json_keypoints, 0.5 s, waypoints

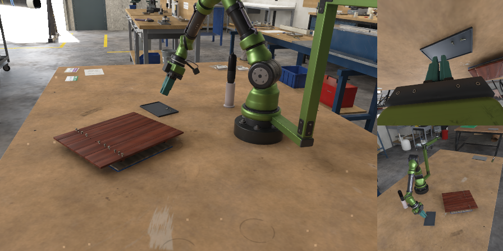R 275 -333 67, 44 9 -89, -18 98 1, 8. Camera 472 911 459, -22 -89 -40, -97 23 2
{"arm": {"points": [222.0, -344.0, 174.2, 277.2, -347.1, 66.8, 272.2, -319.5, 67.1]}}

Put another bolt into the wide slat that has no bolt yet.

{"arm": {"points": [205.0, -339.8, 127.2, 279.7, -307.0, 37.8, 262.0, -281.5, 37.8]}}
